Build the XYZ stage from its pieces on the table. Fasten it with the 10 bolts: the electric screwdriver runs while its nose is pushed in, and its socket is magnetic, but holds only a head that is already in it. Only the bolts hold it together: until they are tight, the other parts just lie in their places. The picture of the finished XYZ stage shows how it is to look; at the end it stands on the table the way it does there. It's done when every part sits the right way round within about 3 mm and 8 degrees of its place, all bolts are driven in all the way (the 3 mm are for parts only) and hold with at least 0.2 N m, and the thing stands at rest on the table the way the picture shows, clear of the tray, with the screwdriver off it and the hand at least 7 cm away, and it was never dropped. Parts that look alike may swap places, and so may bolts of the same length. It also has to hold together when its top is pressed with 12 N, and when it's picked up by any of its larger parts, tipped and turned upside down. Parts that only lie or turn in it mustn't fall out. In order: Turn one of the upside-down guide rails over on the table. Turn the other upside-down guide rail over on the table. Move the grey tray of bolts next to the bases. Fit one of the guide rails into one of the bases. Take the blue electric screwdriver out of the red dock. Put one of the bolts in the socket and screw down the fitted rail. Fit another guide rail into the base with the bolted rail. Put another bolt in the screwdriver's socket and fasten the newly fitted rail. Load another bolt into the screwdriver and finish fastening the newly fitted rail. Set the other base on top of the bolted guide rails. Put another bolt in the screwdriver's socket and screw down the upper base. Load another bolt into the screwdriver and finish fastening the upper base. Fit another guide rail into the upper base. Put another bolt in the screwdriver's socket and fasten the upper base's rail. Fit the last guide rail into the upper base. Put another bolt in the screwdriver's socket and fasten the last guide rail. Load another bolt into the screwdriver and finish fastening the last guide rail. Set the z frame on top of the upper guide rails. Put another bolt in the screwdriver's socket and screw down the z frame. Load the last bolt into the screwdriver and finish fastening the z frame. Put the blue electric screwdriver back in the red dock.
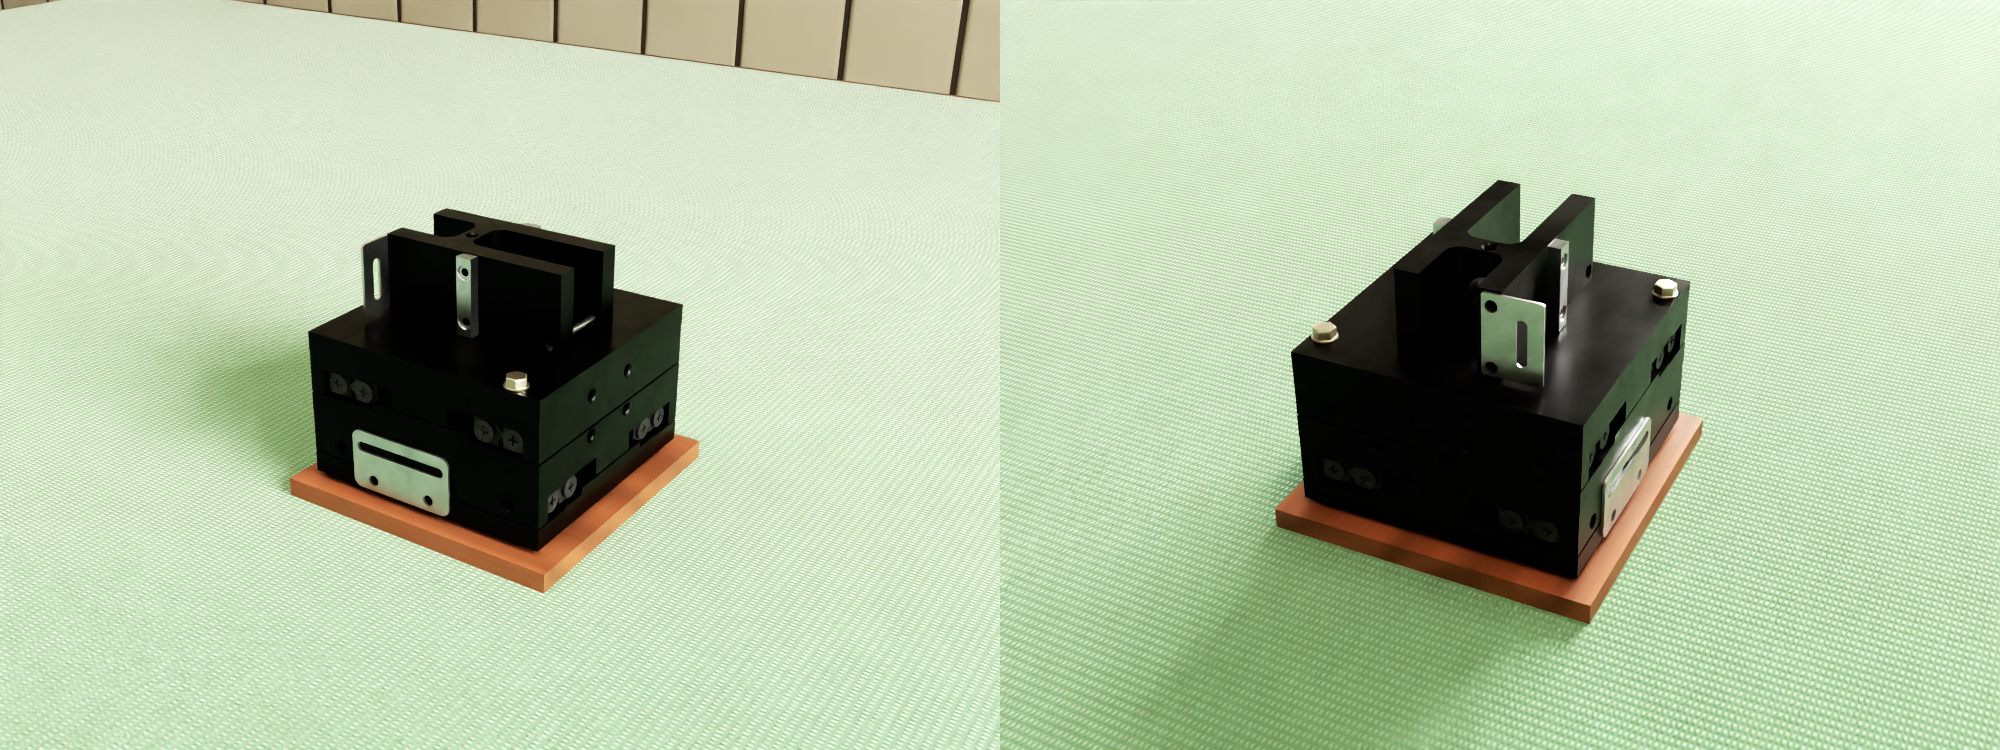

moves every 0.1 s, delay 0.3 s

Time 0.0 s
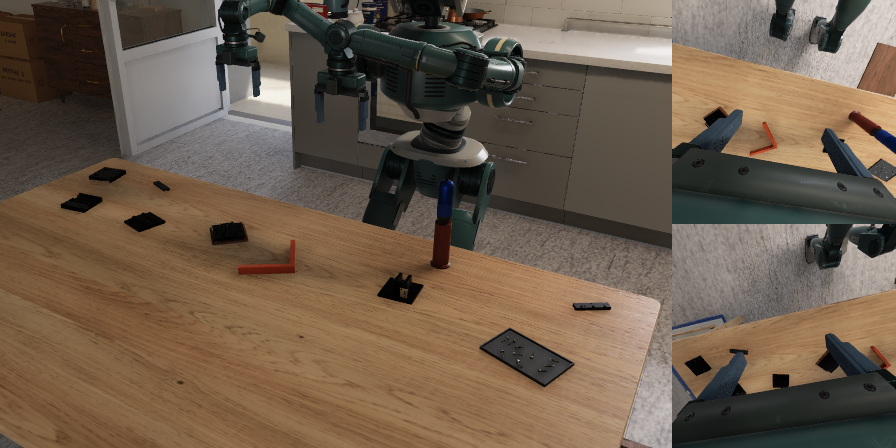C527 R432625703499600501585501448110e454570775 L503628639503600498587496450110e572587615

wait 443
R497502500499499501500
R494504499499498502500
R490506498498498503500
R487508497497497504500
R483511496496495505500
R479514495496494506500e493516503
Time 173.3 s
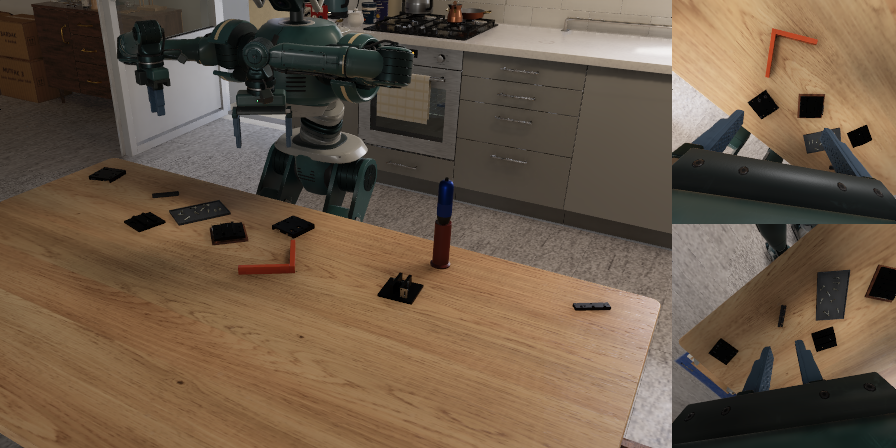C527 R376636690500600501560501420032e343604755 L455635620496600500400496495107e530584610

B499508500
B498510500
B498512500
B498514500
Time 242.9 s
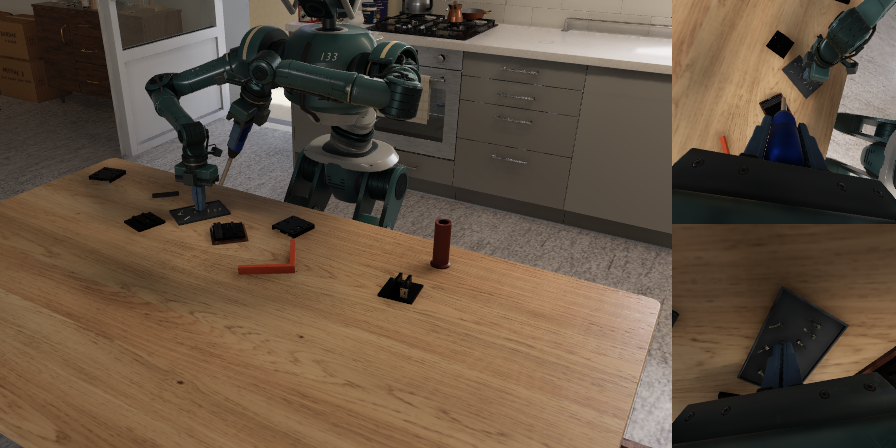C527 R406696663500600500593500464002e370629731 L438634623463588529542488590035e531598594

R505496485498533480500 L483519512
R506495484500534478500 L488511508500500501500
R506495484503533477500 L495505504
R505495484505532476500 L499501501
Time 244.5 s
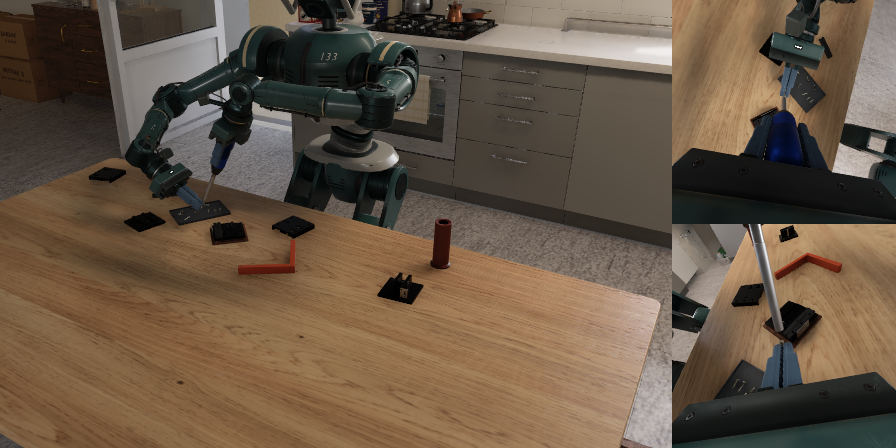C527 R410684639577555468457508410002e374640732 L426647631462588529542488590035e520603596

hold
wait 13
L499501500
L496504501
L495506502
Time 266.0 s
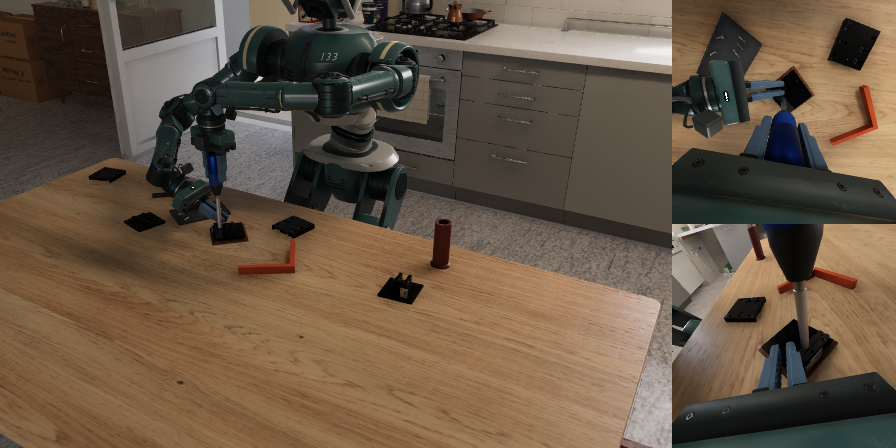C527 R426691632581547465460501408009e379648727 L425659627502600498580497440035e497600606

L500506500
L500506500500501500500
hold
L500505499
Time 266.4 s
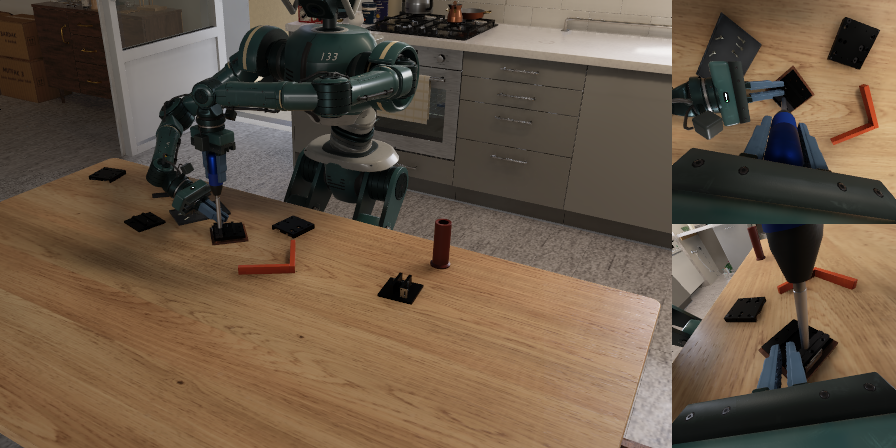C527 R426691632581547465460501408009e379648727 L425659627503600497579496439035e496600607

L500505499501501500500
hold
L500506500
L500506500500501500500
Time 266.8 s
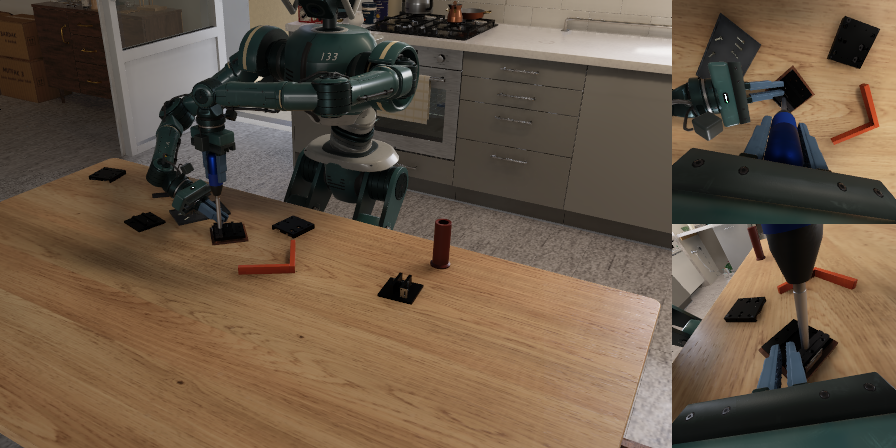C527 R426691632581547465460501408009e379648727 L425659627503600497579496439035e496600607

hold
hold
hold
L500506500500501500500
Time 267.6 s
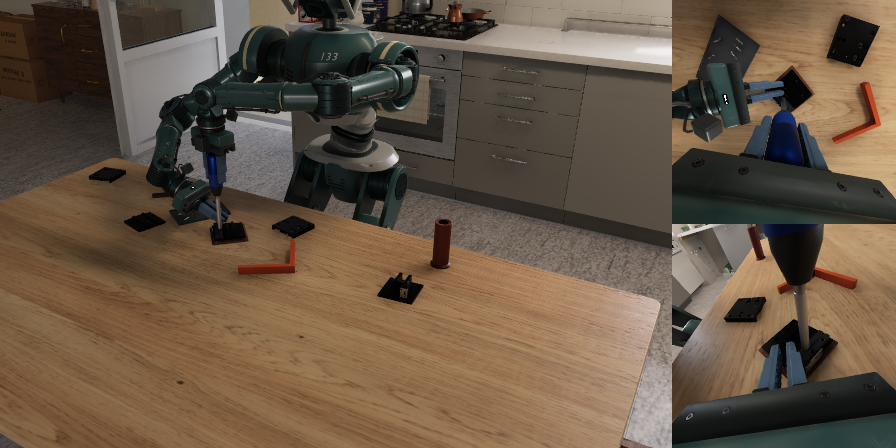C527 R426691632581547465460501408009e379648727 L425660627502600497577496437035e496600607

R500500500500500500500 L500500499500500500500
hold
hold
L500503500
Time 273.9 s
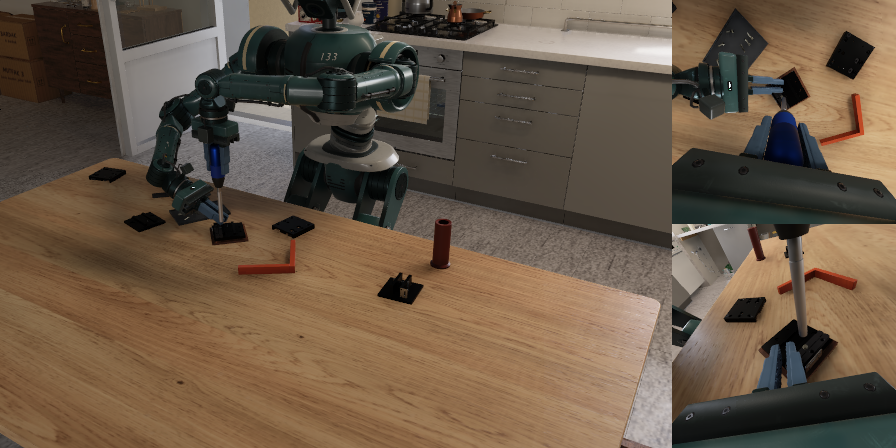C527 R426691632581546465460501408009e379648727 L429651625500600500591500458035e503596603

R487481515502500506540 L543488473510465504500
R478488524504499510540 L543487474511465504500
R471496533505499513540 L543486475512466503500
R466502538506499515540 L543486475513466503500e560501501
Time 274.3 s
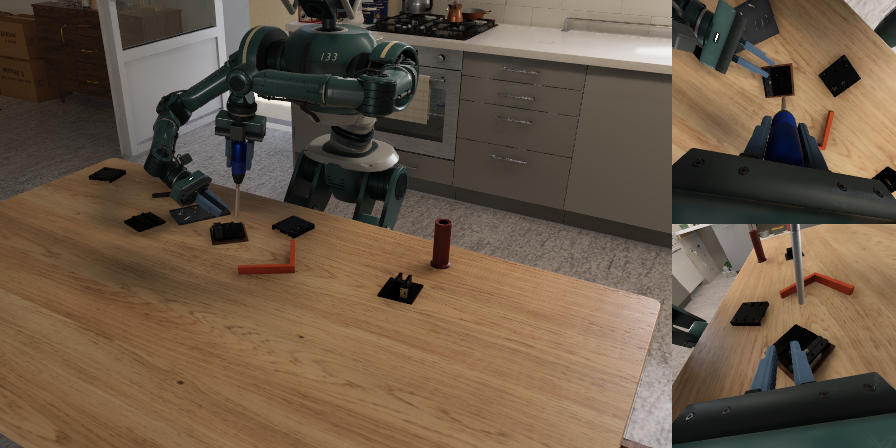C527 R423683635579551466460500408029e375643731 L446646615489599510599511506035e527597595

R465505540507499516540 L542485475514466502500
R464505540507499516540 L541484474515466501500
R465504540506499516540 L541484475516468500500
R464504539507499516536 L540486475516469500500
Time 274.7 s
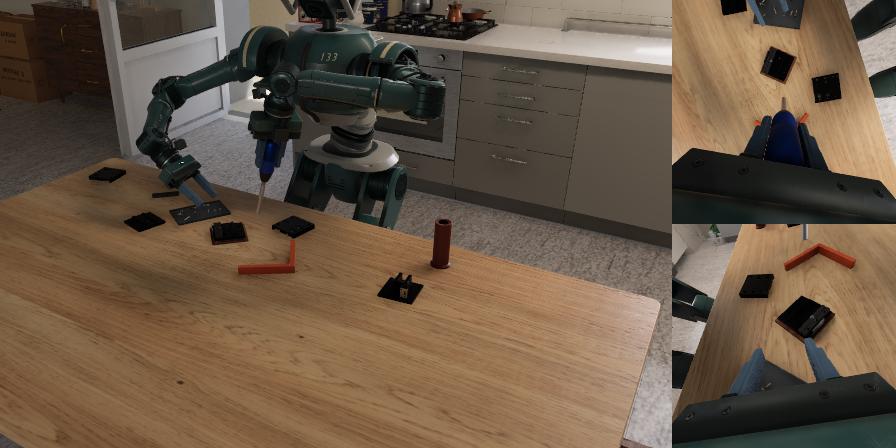C527 R409683651566569471461499408065e371633743 L464640604477595520583509556035e553598595

R464504539507499516500 L534488479514474500500
R464504541507498516500 L524492486511482500500
R463504543507498517500 L513495492506490499500
R463504542507499516500 L505497497502496499500
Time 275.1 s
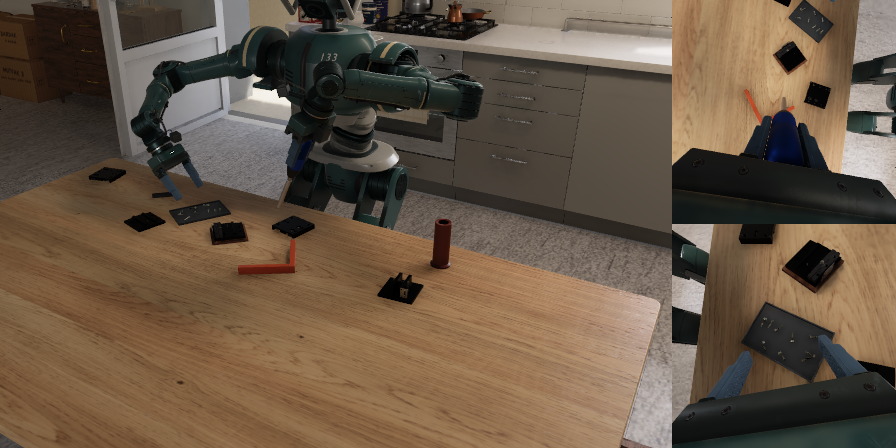C527 R394685667548585479462499407101e371623755 L480634594465590528550493586035e571600600

R463503541507499516500 L501498499
R463503540508499516500
R464503539508499516500
R465503537507499515500
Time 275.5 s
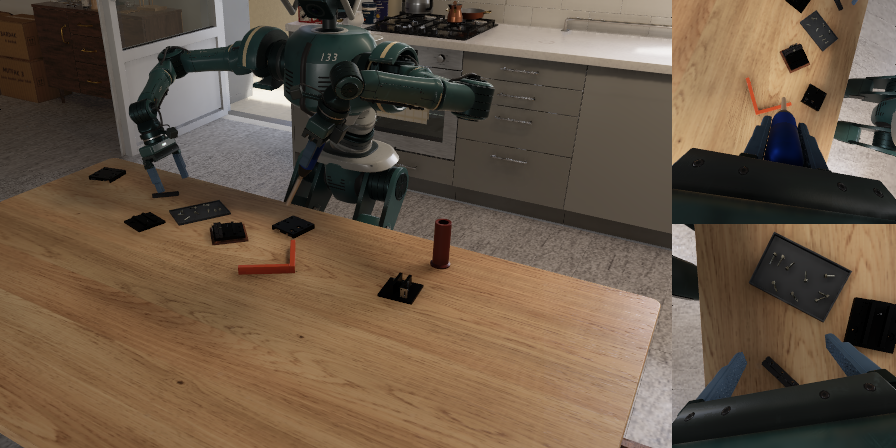C527 R378686685527596489464499407110e373614766 L483633592463588529542488590035e574600602

R470502531506499513500
R479501523504499509500
R488500513502499506500
R495500506
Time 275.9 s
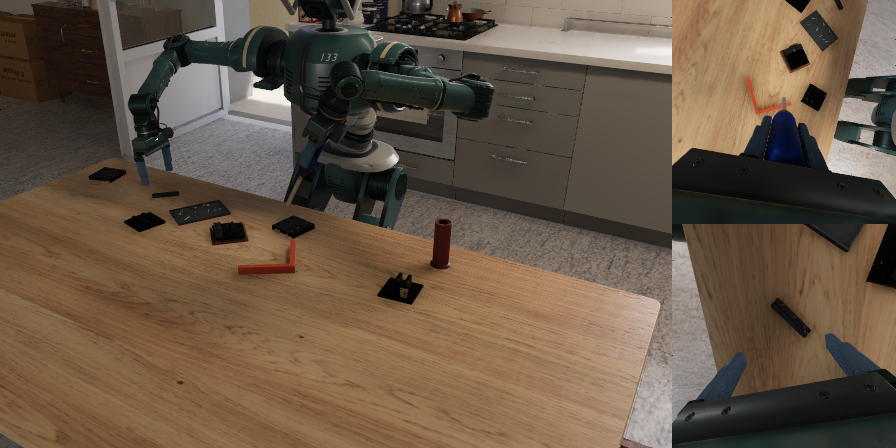C527 R363688700506600499466501406110e376608773 L483633592463588529542488590035e574600602

hold
hold
hold
hold
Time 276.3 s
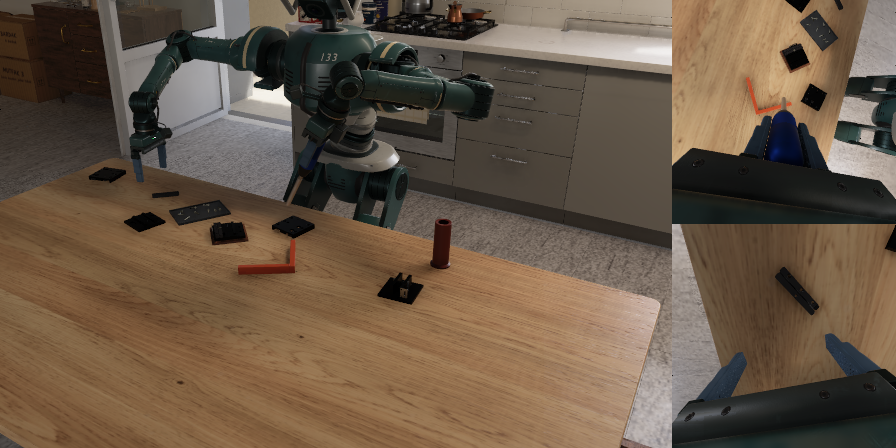C527 R360688704500600501466501406110e377606774 L483633592463588529542488590035e574600602

B500496500
B501491500
B501485500
R499501500 B501480500
B502474500
B502470500
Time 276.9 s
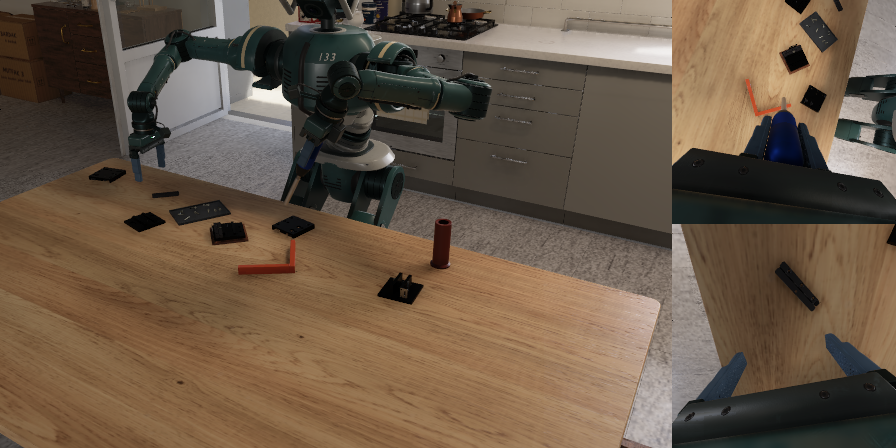C527 R357688706500600501466501406110e374606776 L480633594463588529542488590035e571600603

B502467500
B502465500
B503464500
B503463500
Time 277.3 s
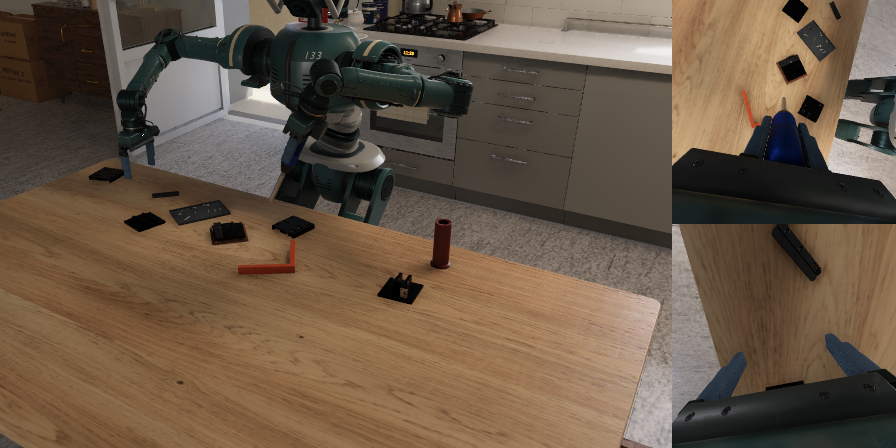C527 R347688711500600501466501406110e364606782 L470633600463588529542488590035e560600609

B503464500
B502465500
B502467501
B502470501
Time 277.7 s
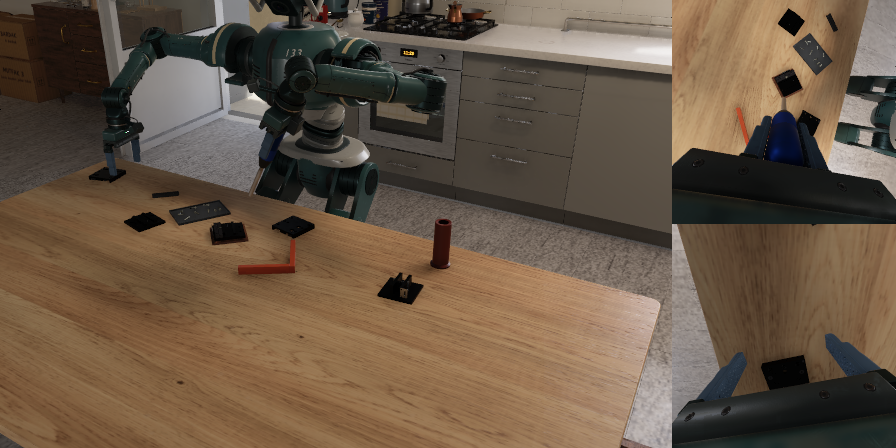C527 R333688719500600501466501406110e350606789 L456633608463588529542488590035e547600617

B502474500
B501479500
B501484500
B501489500
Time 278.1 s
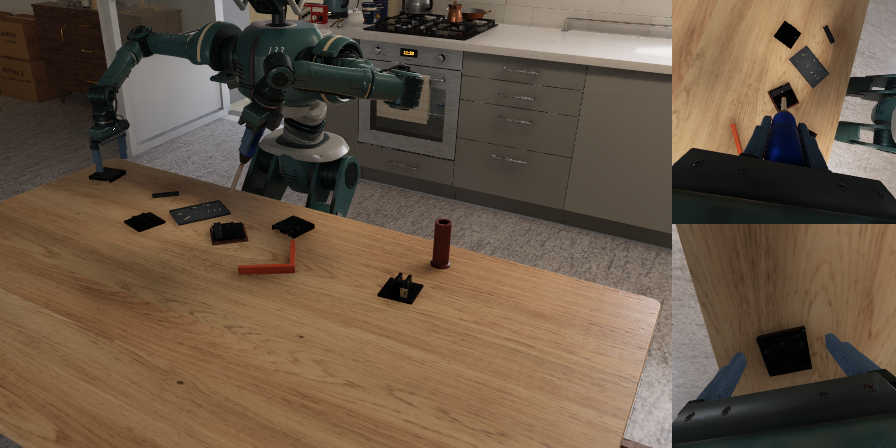C527 R322688725500600501466501406110e339606796 L445633614463588529542488590035e536600623

hold
hold
hold
hold
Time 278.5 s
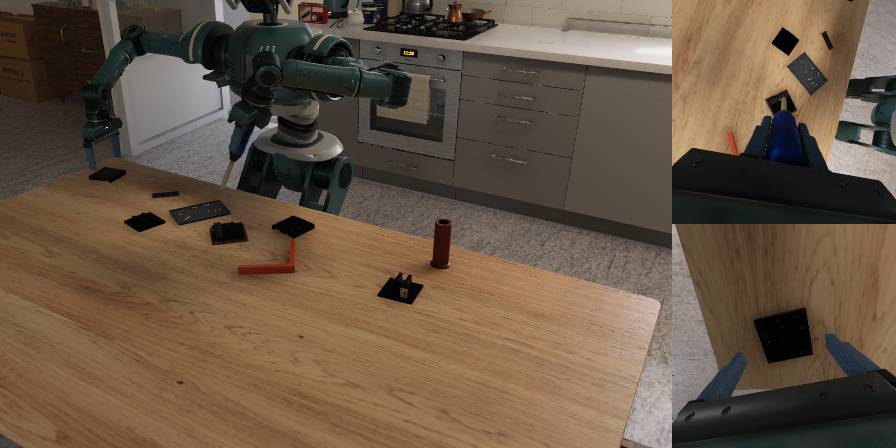C527 R317688728500600501466501406110e335606798 L441633616463588529542488590035e531600626

hold
hold
hold
hold
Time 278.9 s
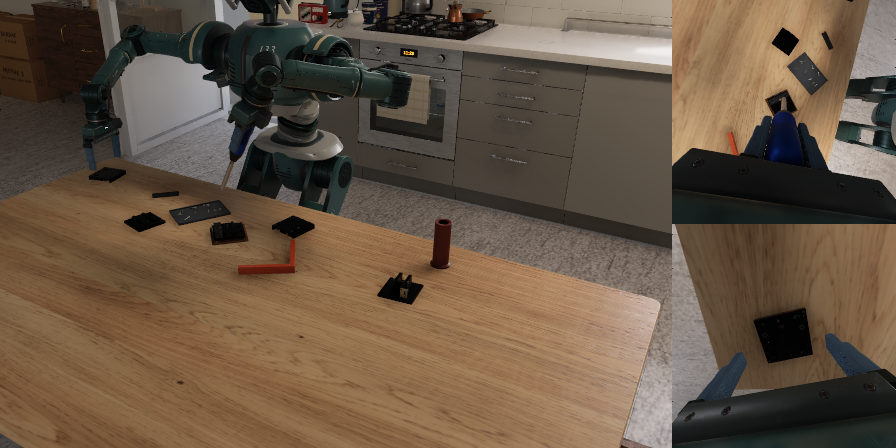C527 R318688728500600501466501406110e335606798 L441633616463588529542488590035e531600626

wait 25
R500500500500500500484
R500503500
R500507500
R500514500
R500519499
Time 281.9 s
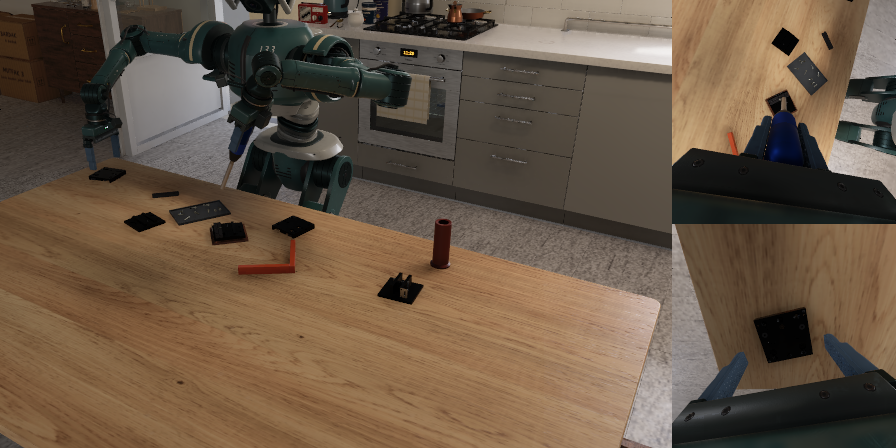C527 R317688728500600501466501406098e335606798 L441633616463588529542488590035e531600626

R500519499
R500515500
R500510500
R500506500
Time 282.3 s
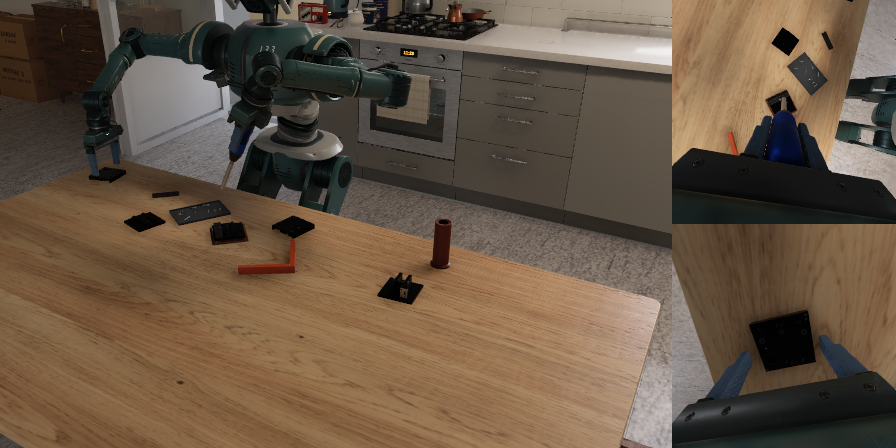C527 R317694727500600501466501406094e334608797 L441633616463588529542488590035e531600626

hold
hold
R500500500500500500460
R500500500501500500460
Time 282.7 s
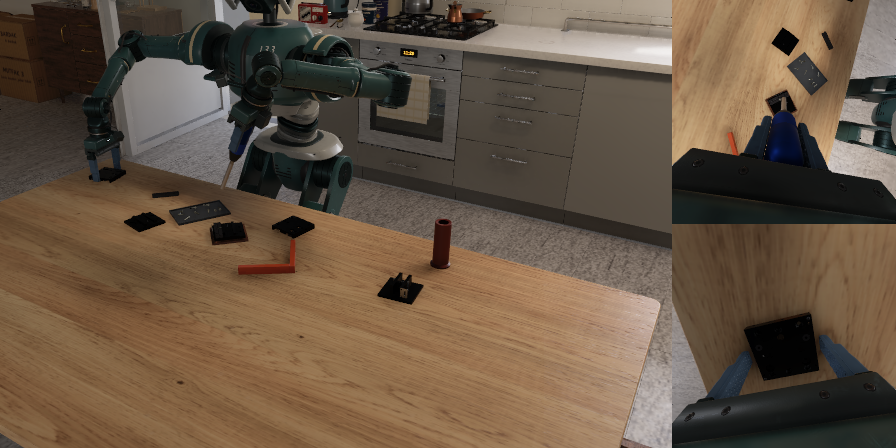C527 R317698727500600501466501406094e333610795 L441633616463588529542488590035e531600626

R500500500500500500460
R500500500500500500460
R500500500500500500490
R500500500500500500490
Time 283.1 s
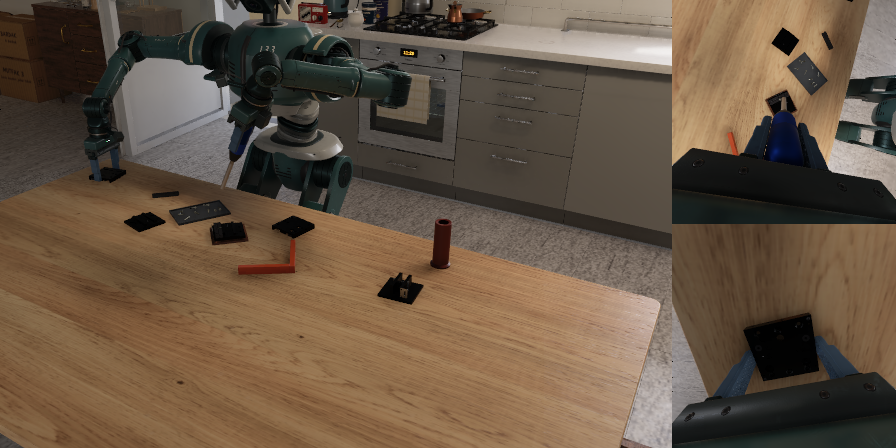C527 R317698727500600501466501406080e333610795 L441633616463588529542488590035e531600626

R500500500500500500490
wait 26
R500498500
R500492500
R501485498500501500500
R504477495500503500500
R511476489500509500500
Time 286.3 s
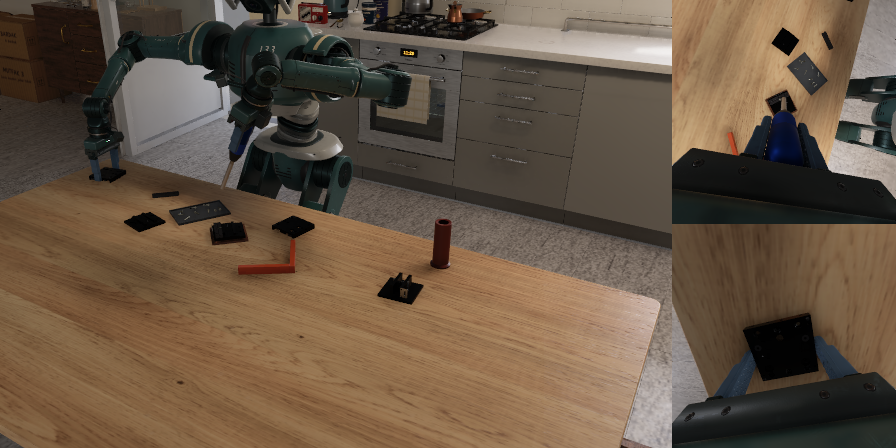C527 R318698727500600502466502406080e333610795 L441633616463588529542488590035e531600626

R520482480500518500500
R529490472500526499500
R535494467500531499500
R537496465500533499500
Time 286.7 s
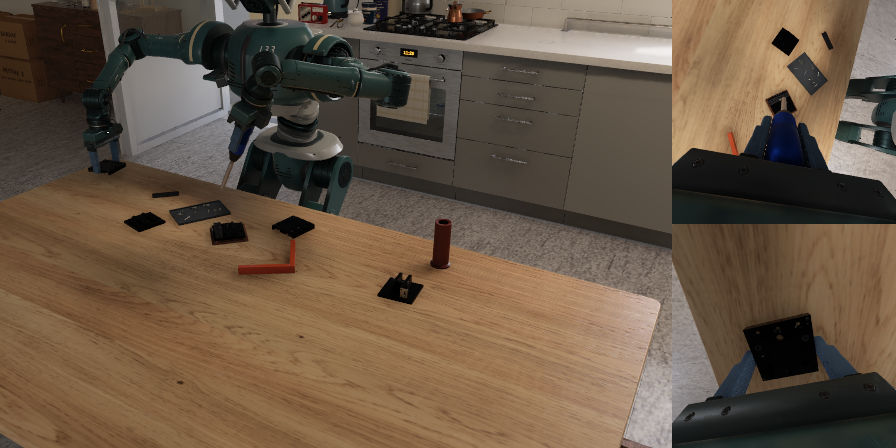C527 R321689724500600501457501409080e333610795 L441633616463588529542488590035e531600626

R537496463500534499500
R537496463501534499500
R538497464501534499500e494525458
R539498464501533500500
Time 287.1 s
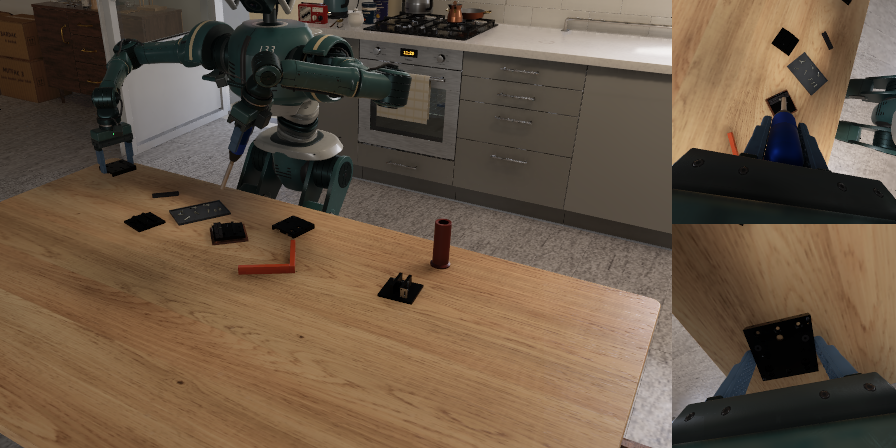C527 R335687711502600501422503437080e329620783 L441633616463588529542488590035e531600626

R538498464501534500500
R537497465501534499500
R537497465500534499500
R538498466501534500500
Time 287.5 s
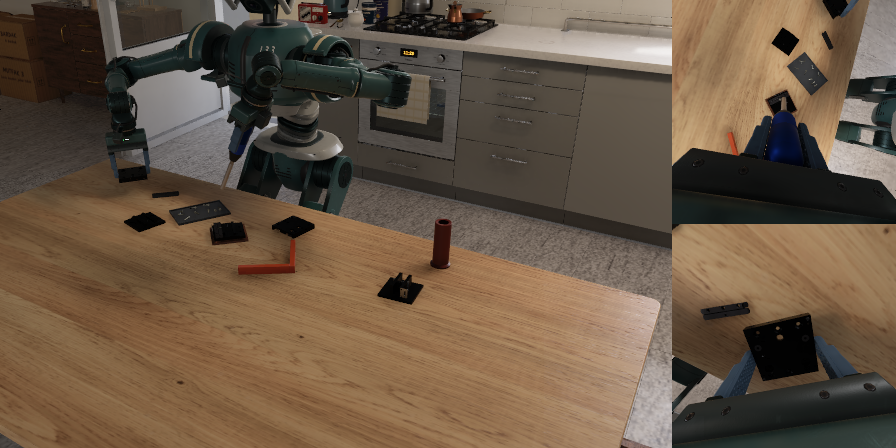C527 R351686696504600501402504481080e328631764 L441633616463588529542488590035e531600626

R538498466501534499500
R537497465501534499500
R537495464501534499500e517505452
R538495464502534500500e519499451
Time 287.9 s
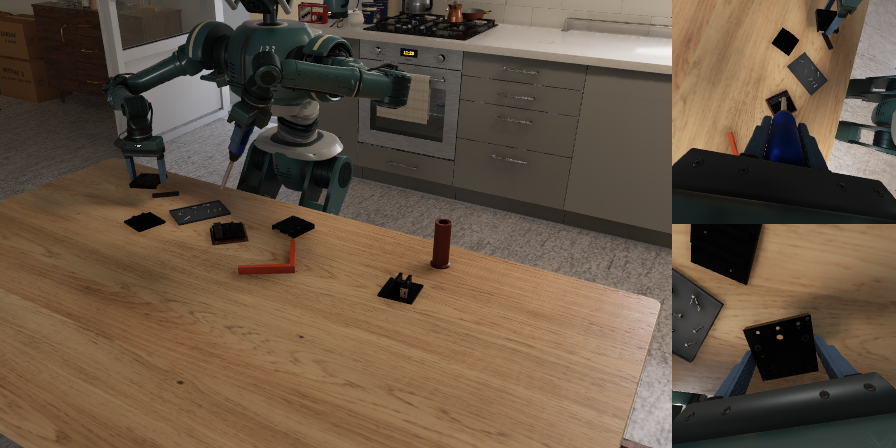C527 R367685682505600501405504531080e332640744 L441633616463588529542488590035e531600626

R538496464502534500500e519494453
R538497465502534499500
R535496466501533499500
R531497470501529500500e525499467
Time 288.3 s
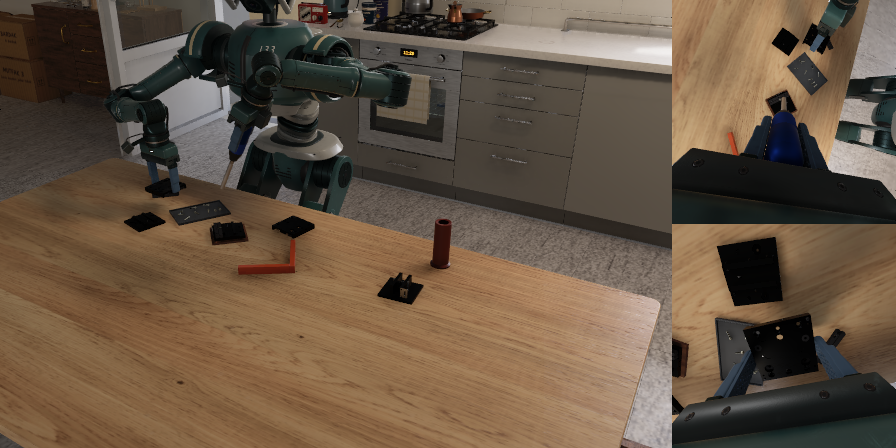C527 R383683668506600501431503572080e341641724 L441633616463588529542488590035e531600626

R522498478501521500500e516492475
R513499487500512500500e507490485
R506499494500506499500
hold
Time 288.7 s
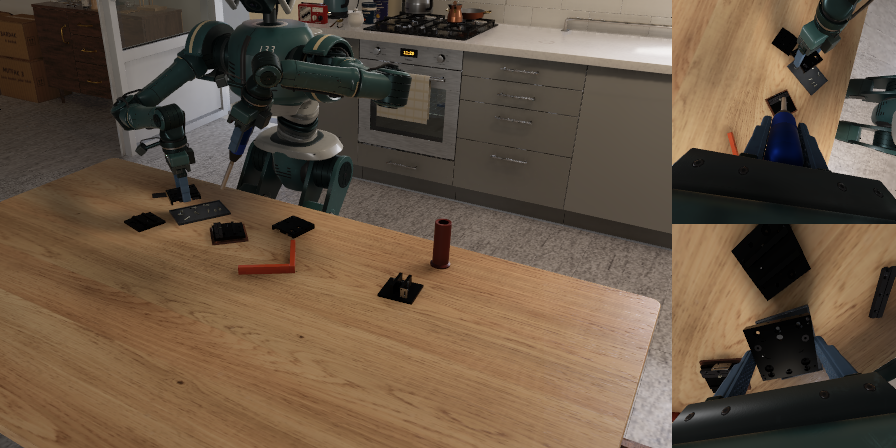C527 R397682655506600501466502594080e349641712 L441633616463588529542488590035e531600626

hold
hold
hold
B500503500
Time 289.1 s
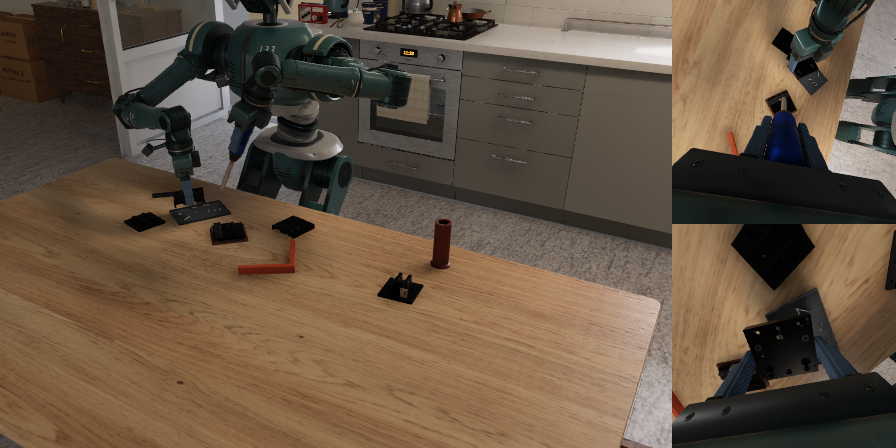C527 R400682652507600500477501597080e351639708 L441633616463588529542488590035e531600626

B500509500
B500516500
B501522500
B501527500
B501531500
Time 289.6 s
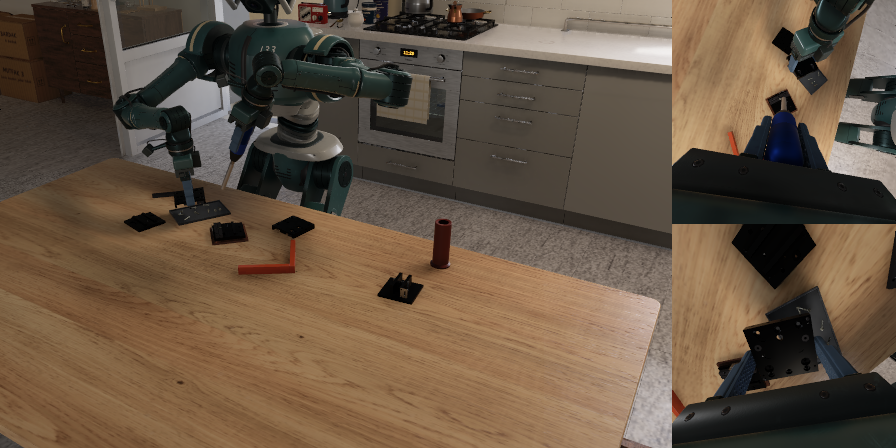C527 R402682651507600500477501597080e354639706 L443633615463588529542488590035e534600624

B501534500
B501535500
B501535500
B501534500
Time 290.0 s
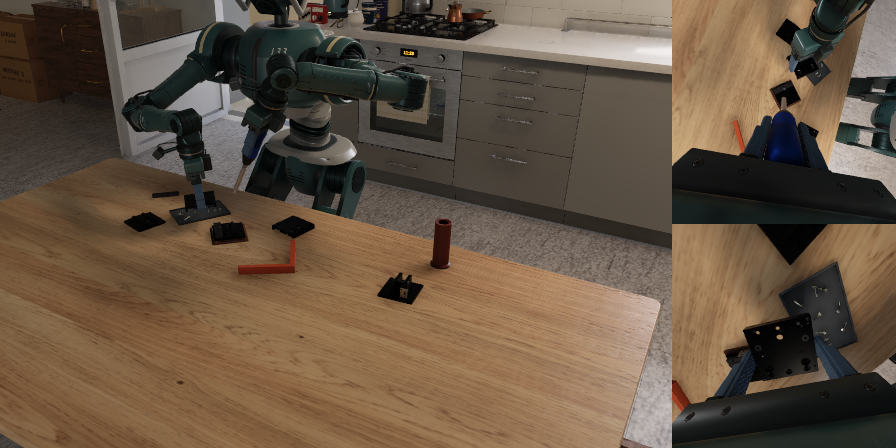C527 R412682644507600500477501597080e364639699 L452633608463588529542488590035e544600616

B501532500
B500528500
B500523500
B500518500
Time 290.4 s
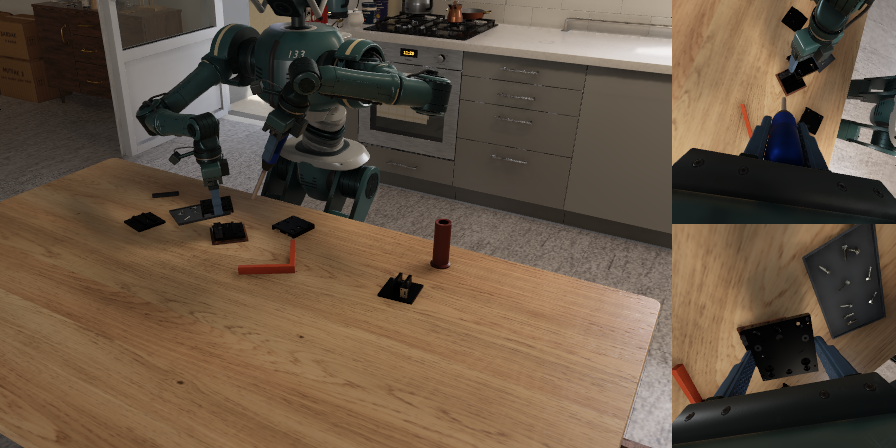C527 R424682635507600500477501597080e376639691 L465633600463588529542488590035e556600608

B501512500
hold
hold
hold
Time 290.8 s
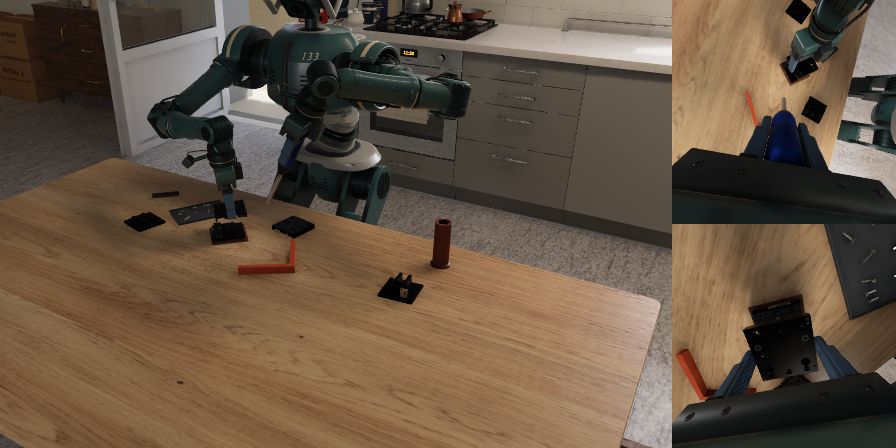C527 R432682630507600500477501597080e383639686 L473633594463588529542488590035e563600604

hold
hold
R500500500
hold
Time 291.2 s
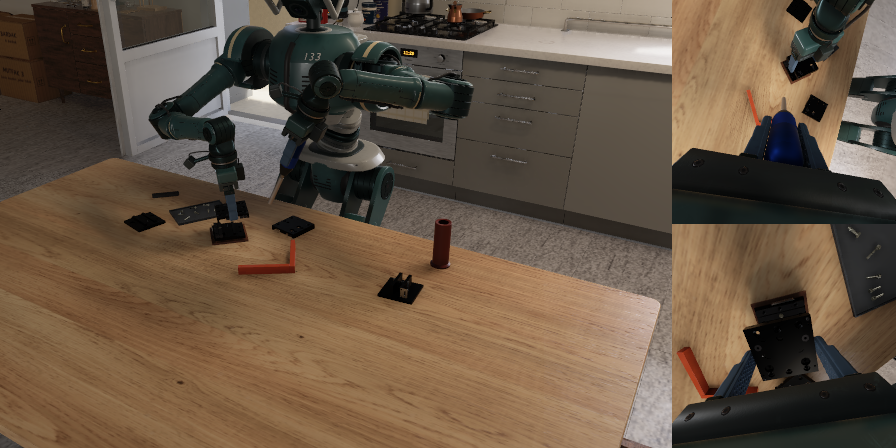C527 R432682630507600500477501597080e383639686 L473633594463588529542488590035e563600604

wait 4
R500500500
R500505500
R501510500
R501513501
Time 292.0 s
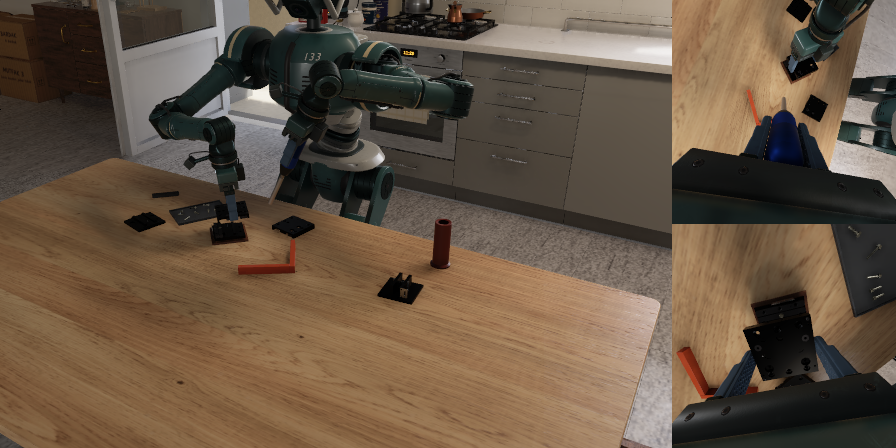C527 R432682630507600500477501597080e383639686 L473633594463588529542488590035e563600603

R500512501
R499508501
hold
hold
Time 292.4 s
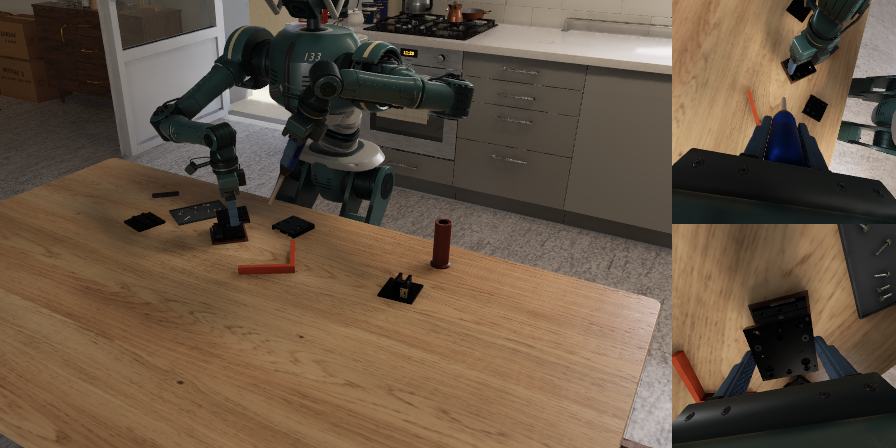C527 R433687630507600501477501597080e384640686 L473633594463588529542488590035e563600603

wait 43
R498500499
R496501499
R494502500
R495502500
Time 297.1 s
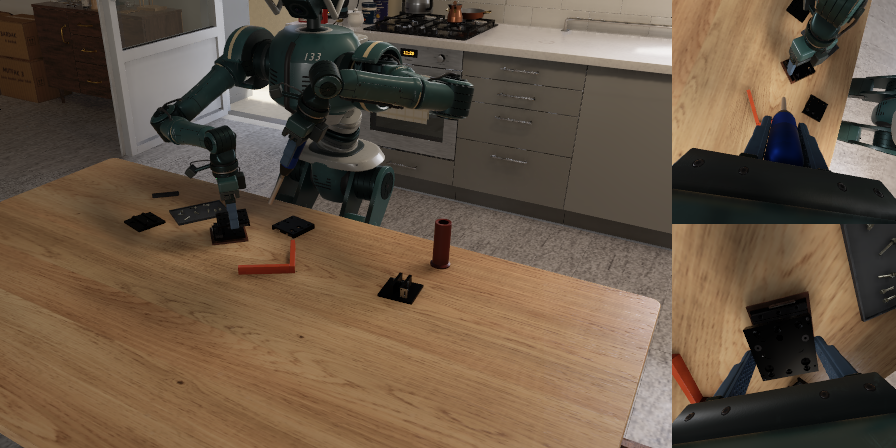C527 R432688630507600500477501597080e384641687 L473633594463588529542488590035e563600603

R495502500
R496502500
R498503500
R499504500
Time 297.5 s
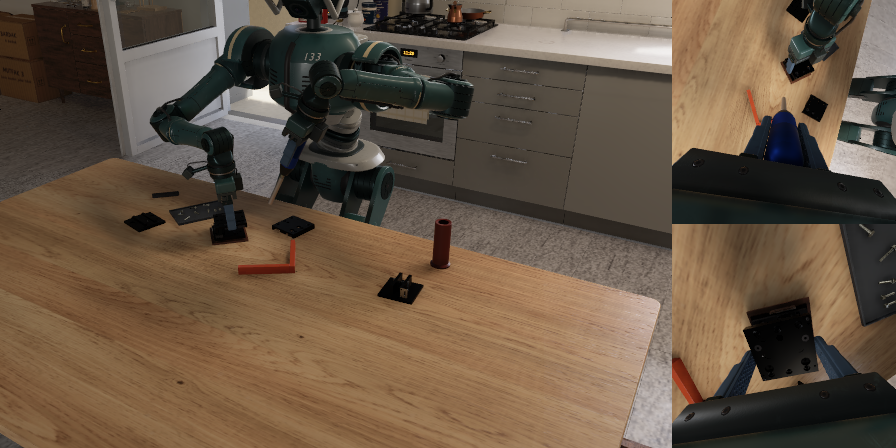C527 R430689630507600500477501597080e383641688 L473633594463588529542488590035e563600603

R499503500
R498501499
R498501499
R499502500
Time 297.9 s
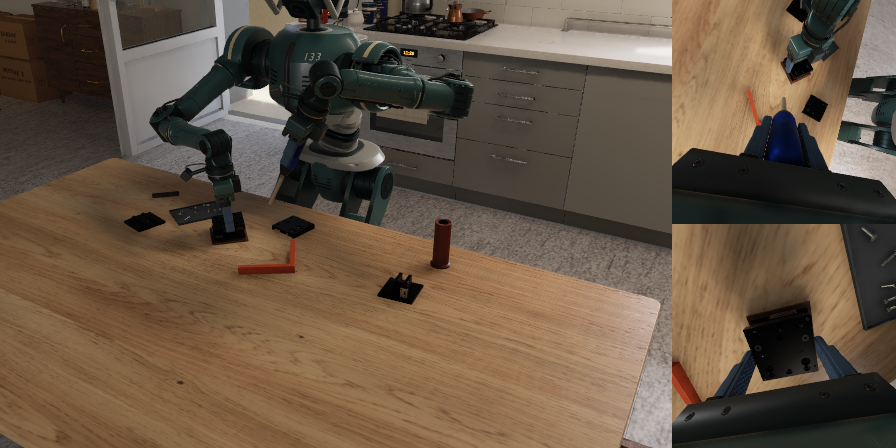C527 R429691630507600500477501597080e383642688 L473633594463588529542488590035e563600603

hold
R499502501
hold
R500501501
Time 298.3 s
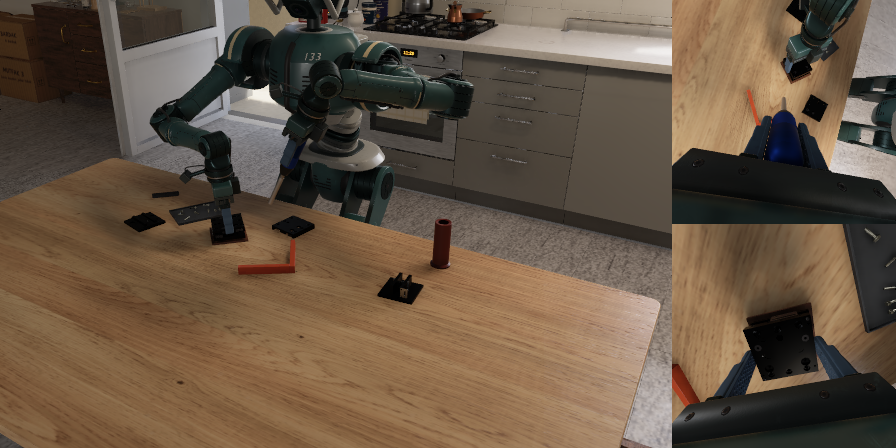C527 R429691629507600500477501597080e383642689 L473633594463588529542488590035e563600603

R500500502
hold
R500500502
R500500501
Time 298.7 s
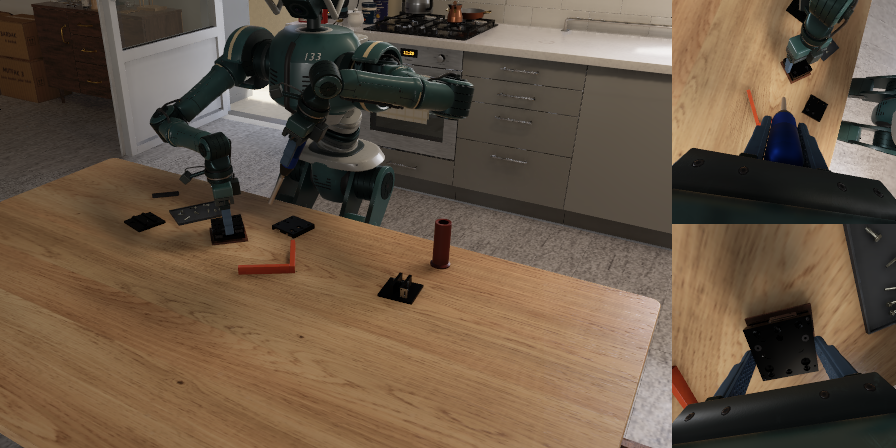C527 R429692630507600500477501597080e383642689 L473633594463588529542488590035e563600603

R500500501500500501500
R501501500499500503500
R501501500499500504500
R502501500499500504500
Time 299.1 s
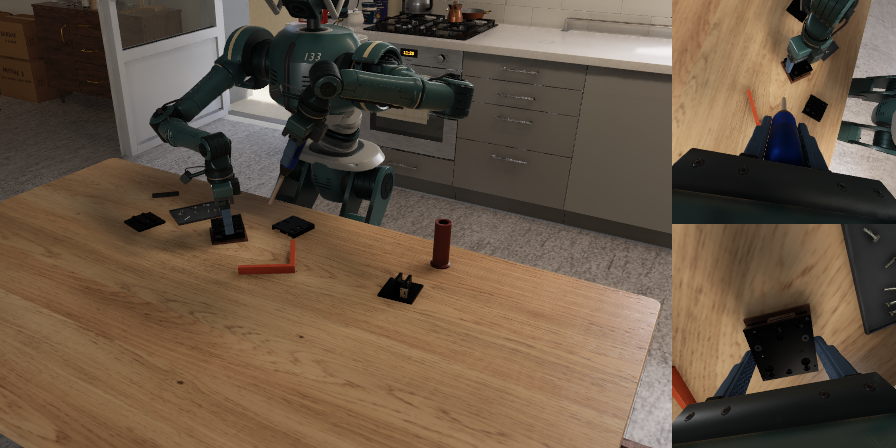C527 R429692630507600500477502597080e382642689 L473633594463588529542488590035e563600603

R502501500499500503500
R501502501500500502500
R500502501500500501500
R500502500
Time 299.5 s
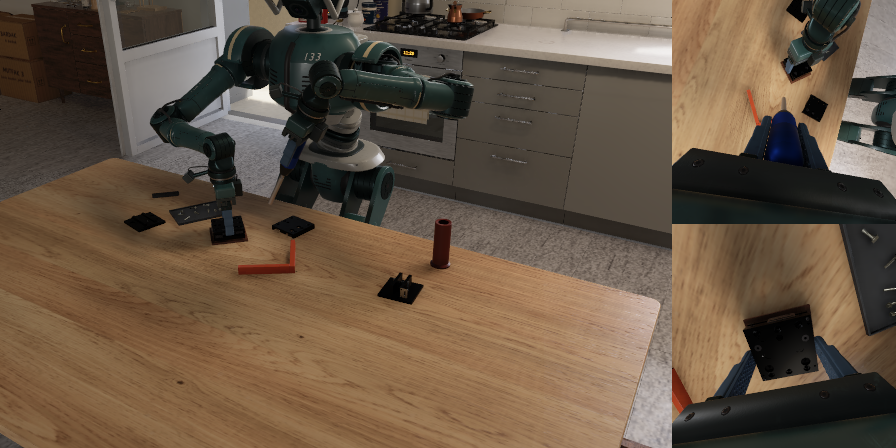C527 R429693630501600499477502597080e383642688 L473633594463588529542488590035e563600603

R500502500
R500502501
hold
hold
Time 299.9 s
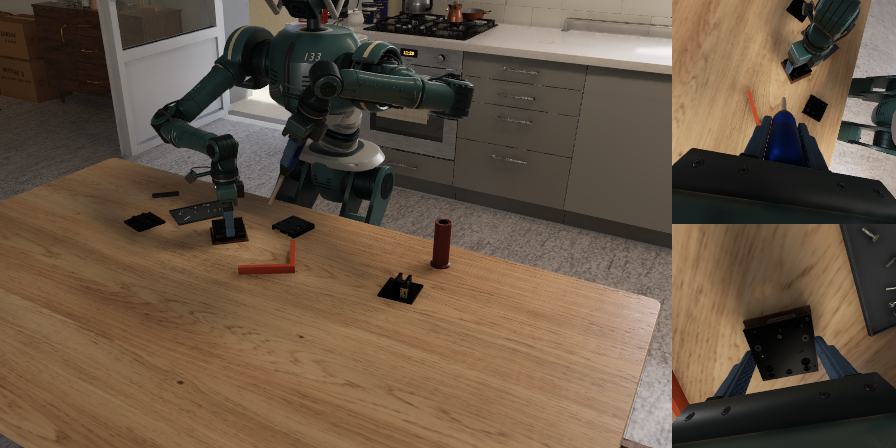C527 R429694630500600498477502597080e383643688 L473633594463588529542488590035e563600603

hold
hold
R500502501500500500514
hold
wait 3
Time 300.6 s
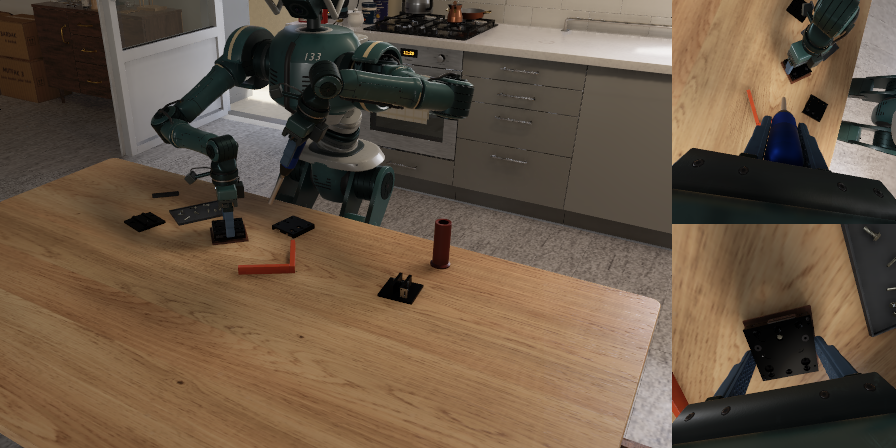C527 R429695630500600499477501597086e383643688 L473633594463588529542488590035e563600603

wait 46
R500496500
R500492500
R499485501500502500500
R497481504500504500500
